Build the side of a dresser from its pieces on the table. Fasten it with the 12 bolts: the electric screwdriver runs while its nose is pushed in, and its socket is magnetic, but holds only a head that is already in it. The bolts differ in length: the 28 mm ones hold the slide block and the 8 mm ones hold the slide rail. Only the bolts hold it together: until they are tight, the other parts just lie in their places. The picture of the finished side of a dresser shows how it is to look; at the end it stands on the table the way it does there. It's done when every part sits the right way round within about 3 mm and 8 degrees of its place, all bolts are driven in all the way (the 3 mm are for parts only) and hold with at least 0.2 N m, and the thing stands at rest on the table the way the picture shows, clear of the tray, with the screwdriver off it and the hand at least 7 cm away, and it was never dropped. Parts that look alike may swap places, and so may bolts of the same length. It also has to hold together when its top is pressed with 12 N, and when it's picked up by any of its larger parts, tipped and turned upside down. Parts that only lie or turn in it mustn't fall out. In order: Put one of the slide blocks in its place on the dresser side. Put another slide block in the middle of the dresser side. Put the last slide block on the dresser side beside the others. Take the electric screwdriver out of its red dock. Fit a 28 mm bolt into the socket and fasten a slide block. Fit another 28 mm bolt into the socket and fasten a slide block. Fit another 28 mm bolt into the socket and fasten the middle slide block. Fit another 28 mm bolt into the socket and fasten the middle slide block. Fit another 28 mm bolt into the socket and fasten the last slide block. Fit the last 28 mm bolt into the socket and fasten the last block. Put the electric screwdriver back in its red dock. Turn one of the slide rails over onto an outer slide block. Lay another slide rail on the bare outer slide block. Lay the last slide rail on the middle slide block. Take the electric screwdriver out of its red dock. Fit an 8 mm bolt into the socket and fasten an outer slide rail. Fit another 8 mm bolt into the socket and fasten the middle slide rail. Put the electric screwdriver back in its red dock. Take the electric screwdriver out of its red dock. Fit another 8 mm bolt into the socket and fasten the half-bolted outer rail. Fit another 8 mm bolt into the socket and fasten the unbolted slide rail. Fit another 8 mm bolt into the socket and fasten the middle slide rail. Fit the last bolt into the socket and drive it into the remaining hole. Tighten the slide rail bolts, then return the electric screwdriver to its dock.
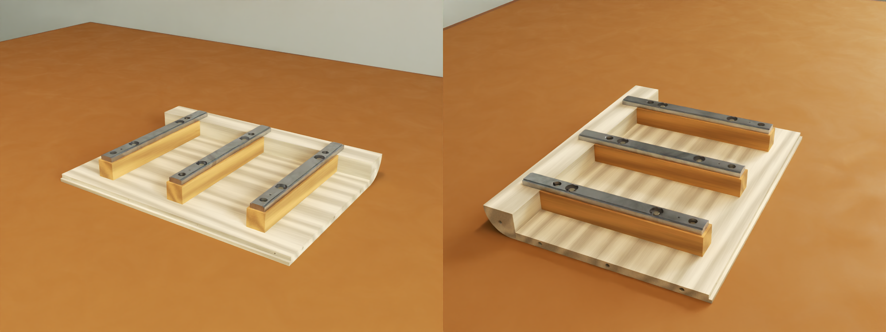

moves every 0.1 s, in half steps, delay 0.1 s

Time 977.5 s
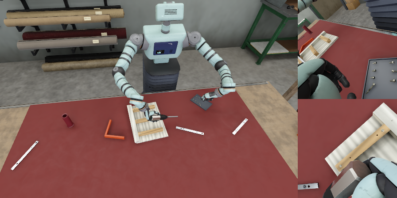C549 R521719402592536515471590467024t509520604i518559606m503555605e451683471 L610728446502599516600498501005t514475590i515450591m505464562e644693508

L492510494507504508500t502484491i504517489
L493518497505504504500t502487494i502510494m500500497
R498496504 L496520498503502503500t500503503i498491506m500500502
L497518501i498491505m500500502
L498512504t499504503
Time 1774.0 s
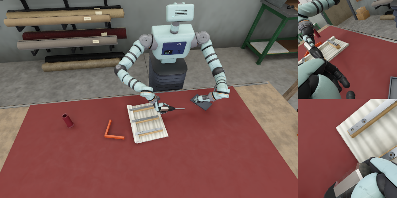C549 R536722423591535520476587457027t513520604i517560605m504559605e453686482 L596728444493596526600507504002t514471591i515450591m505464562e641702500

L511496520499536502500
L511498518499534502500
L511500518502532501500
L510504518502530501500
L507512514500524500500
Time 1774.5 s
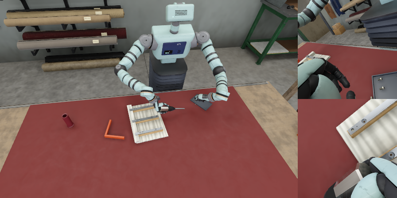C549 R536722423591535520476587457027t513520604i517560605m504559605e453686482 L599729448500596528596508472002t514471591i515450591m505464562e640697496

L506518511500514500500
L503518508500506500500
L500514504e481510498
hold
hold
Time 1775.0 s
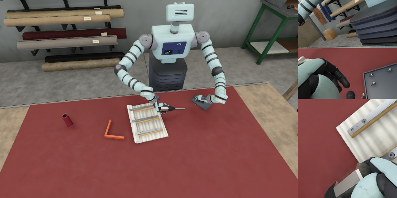C549 R536722423591535520476587457027t513520604i517560605m504559605e453686482 L600733449502596528593509463002t514471591i515450591m505464562e637698496

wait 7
L501498503
hold
hold
Rt502521494
hold
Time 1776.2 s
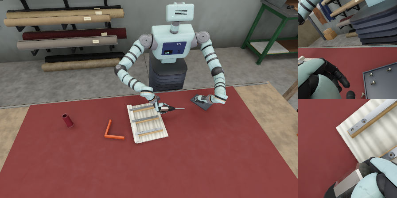C549 R536722423591535520476587457027t513520604i517560605m504559605e453686482 L600734449502596528593509463002t514471591i515450591m505464562e637699496

hold
Rt503521494
hold
Rt504521493
hold
hold
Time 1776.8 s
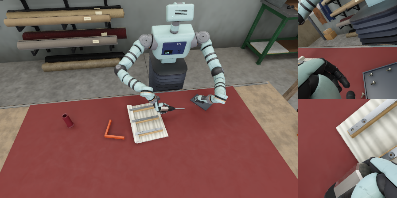C549 R536722423591535520476587457027t512520604i517560605m504559605e453686482 L600734449502596528593509463002t514471591i515450591m505464562e637699496

hold
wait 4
Rt504521494
hold
hold
hold
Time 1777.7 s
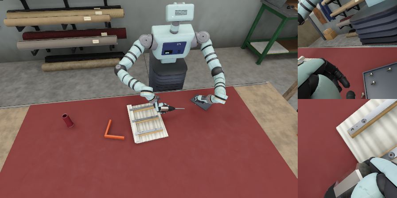C549 R536722423591535520476587457027t513520604i517560605m504559605e453686482 L600734449502596528593509463002t514471591i515450591m505464562e637699496

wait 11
Rt503521493
hold
hold
hold
hold
hold
hold
hold
Ri499480494
hold
hold
hold
hold
R498492504 L499496506
R489482504500506500500t502521494 L496496509498502495500
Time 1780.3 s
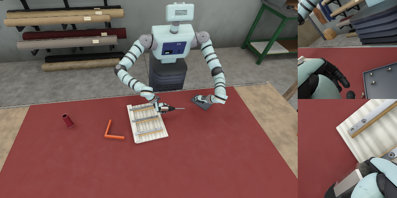C549 R536722423591535520476587457027t513520604i517560605m504559605e453686482 L600734449502596528593509463002t514471591i515450591m505464562e637699496

R479470508500512500500 L492496514497502492500
R466458511500520500500 L488494517495502491500
R454456514500526500500 L488494517495502491500
R444472517500530500500 L492494512498502495500
R444496517503530499500 L497496507499500497500
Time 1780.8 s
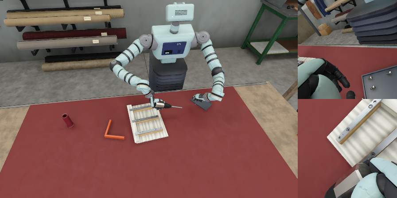C549 R527714424593536503468587462027t512520604i517559605m504559605e445680486 L598733452510596525592501461002t514471591i515450591m505464562e638700497

R450522513503528499500t504521493
R461534509500526500500 L501498503500500500500
R471532507500518500500
R480522504500510500500
R491508505 L501496503
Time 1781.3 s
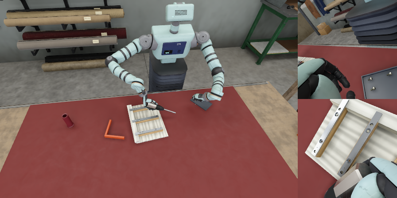C549 R516722426592535483461587471027t513520604i517560605m504559605e436678496 L597733453511596525592500461002t514471591i515450591m505464562e638700497

hold
R503496503500500500500
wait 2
R501494503
Rt502521494
hold
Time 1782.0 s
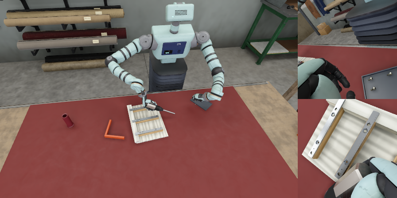C549 R515723426592535482461587471027t513520604i517560605m504559605e435679497 L597733453511596525592500461002t514471591i515450591m505464562e638700497

hold
hold
Rt504521493
hold
hold
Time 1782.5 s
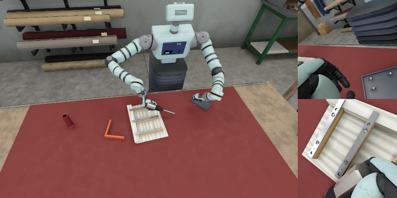C549 R515723426592536482461587471027t512520604i517560605m504559605e435679497 L597733453511596525592500461002t514471591i515450591m505464562e638700497

hold
hold
Rt503521494m501495499
hold
hold
hold
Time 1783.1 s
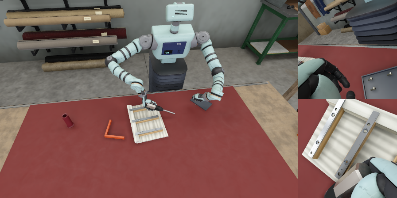C549 R515723426592536482461587471027t512520604i517560605m504559605e435679497 L597733453511596525592500461002t514471591i515450591m505464562e638700497

hold
Rm500495498
hold
hold
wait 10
L501502507
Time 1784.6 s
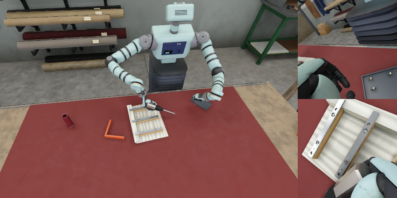C549 R515723426592536482461587471027t512520604i517560605m504559605e435679497 L597733453511596525592500461002t514471591i515450591m505464562e638700497

L503510512
L504520520500502500500
L506528527
L506534531500502500500
L506532531
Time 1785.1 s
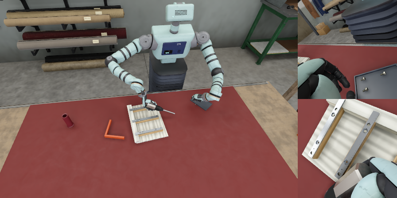C549 R515723426592536482461587471027t512520604i517560605m504559605e435679497 L598739457511596525592500460002t514471591i515450591m505464562e640704500

L505528524500502500500
L503524517
L502520510
L500514504
L500508504
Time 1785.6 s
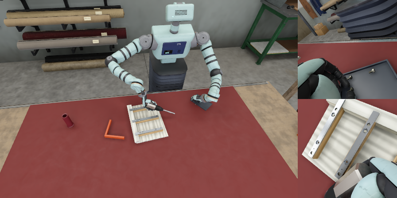C549 R515723426592536482460587471027t512520604i517560605m504559605e435679497 L599747461511596525591500459002t514471591i515450591m505464562e640710505

L500506504
hold
Lt500500501i500501501
Lt500497501i501504501
hold
L503506503i500504501
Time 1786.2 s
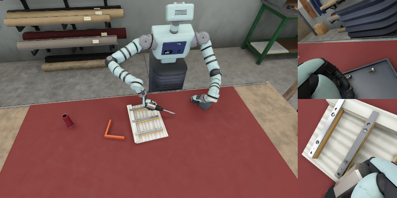C549 R515723426592535482461587471027t512520604i517560605m504559605e435679496 L599747461511596525591500459000t515470590i516451591m505464562e640710505

Lt499497500i500504500
Li500504500
Lt499497501
L503502503t500501500i500501500
L504500502t500498499i501502499m500500499
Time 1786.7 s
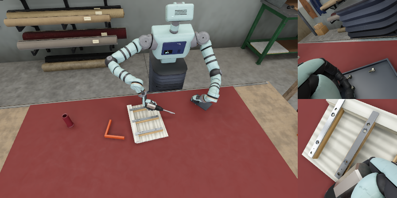C549 R515723426592535482461587471027t512520604i517560605m504559605e435679496 L599747461511596525591500459000t515467590i516456591m505464562e640710505

L502496501t500496498i501505497m500500497e492504499
L502490501t500496498
L501484503t500495497m500500497
L503482503i501505497m500500497
Rt502521494 L501484503
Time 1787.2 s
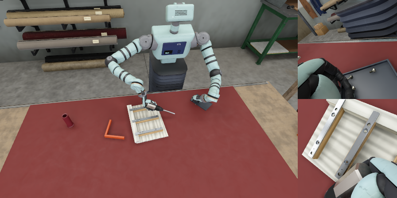C549 R515723426592536482461587471027t512520604i517560605m504559605e435679496 L599746461511596525591500459000t515467590i516457591m505464559e640710505

L501488503m500500497
Lt501495498
Lm500500497
hold
Lm500499498
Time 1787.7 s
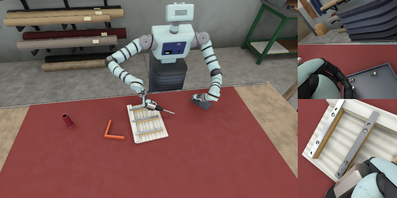C549 R515723426592536482461587471027t511520604i517560605m504559605e435679496 L599744461511596525591500459000t515467590i516456591m505464554e641709505

hold
Rt504521494 Lm500499499
Rt504521493
hold
hold
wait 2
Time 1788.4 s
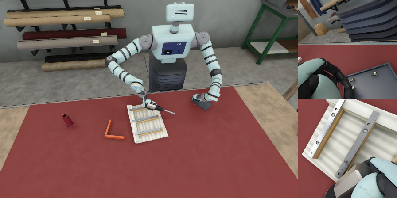C549 R515723426592536482461587471027t512520604i517560605m504559605e435679496 L599744461511596525591500459000t515467590i516456591m505462553e641709505

Rt504521494
hold
hold
Rm500495499
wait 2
L500496500500498500500
L497496497500494500500
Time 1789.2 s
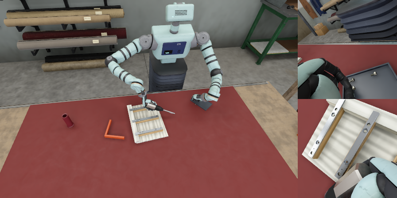C549 R515723426592536482461587471027t512520604i517560605m503559605e435679496 L599744461511596525591500459000t515467590i516456591m505462553e641709504

L494496493499486502500
L491496487499476502500
L489496482498470499500
L486498478498466499500
L485498476500464500500
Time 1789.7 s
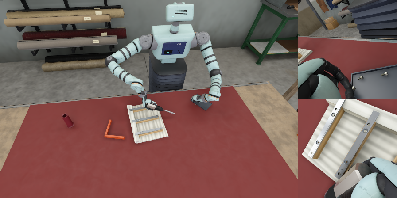C549 R515723426592536482460587471027t512520604i517560605m503559605e435679496 L596744458507596526597500475000t515467590i516456591m505462553e639711505

L487498476500464500500
L488496479497464501500e484516506
L488496479497464501500
L486496478500462500500
L487496476500462500500
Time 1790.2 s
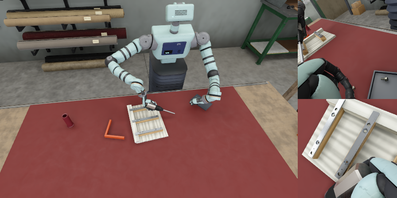C549 R515723426592536482460587471027t512520604i517560605m503559605e435679496 L592744450498596527600500509000t515467590i516457591m505462553e636714507

L488496477498464499500
Ri500480493 L488496479497464501500
L486496478497464501500
L486496478498464499500
L486498478500462500500
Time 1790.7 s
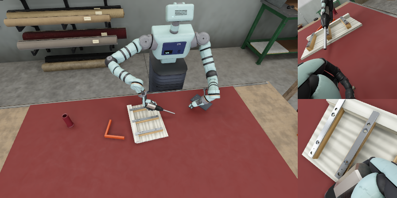C549 R515723426592536482461587471027t512520604i517559605m503559605e435679496 L587744442488596524589500546000t515467590i516457591m505462553e634718509

L486496478499462502500
L484494477497464501500e479512504
L482496477498464499500
L483498479500464500500
L485498480500464500500
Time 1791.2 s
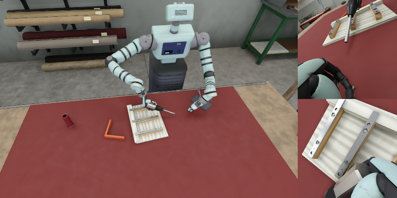C549 R515723426592536482460587471027t512520604i517559605m503559605e435679496 L582744436481596519569500572000t515467590i516457591m505462553e630720510

L486498478498464499500
L488496477498464499500
L488496477498462499500t501495497
L486496478498462499500
R505496502 L486496478498464499500e485496493
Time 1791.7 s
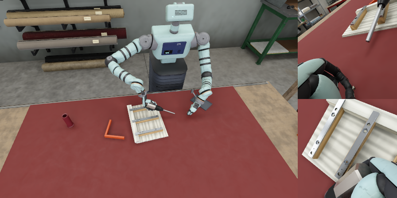C549 R515723426592536482460587471027t512520604i517559605m503559605e435679496 L577744428475596511537499593000t515467590i517457591m505462553e624722510

R513498501 L486496478497464501500e495490487
R524502500498502499500 L487500481499468502500e500488485
R536508499 L490504484500476500500
R544510500499502497500 L493508490498484499500e492494494
R546510501 L496512498498492499500
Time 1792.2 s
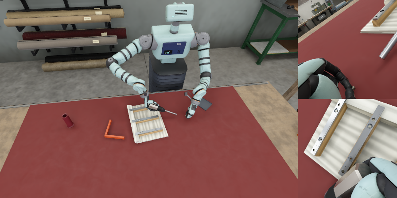C549 R520724425592535481461587471027t512520604i517559605m503559605e438681494 L574744422473596503511499599000t515467590i517457591m505462553e623720508

R541510501498502499500 L500512504500496500500
R535510500 L500510504
R526510501 L500506504
R517508501 L500502504i500505498
R511504500 L500502504
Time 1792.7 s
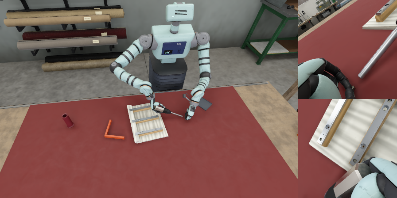C549 R530729425592534480461588471027t512520604i517559605m503559605e444687490 L573748421473596502506500600000t515467590i517457591m505462553e622720508

R508500501 Lt501496498i500503498
Lm500500501
R501496503 L501500503
Li501504498
Lt501495498i501505498
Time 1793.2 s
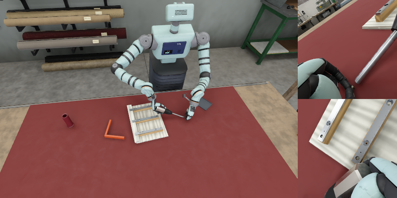C549 R532730424592534480461587471027t512520604i517559605m503559605e445688489 L573748422473596502507500600000t515467589i516456591m505462553e622720508

hold
Lm500500499
hold
hold
hold
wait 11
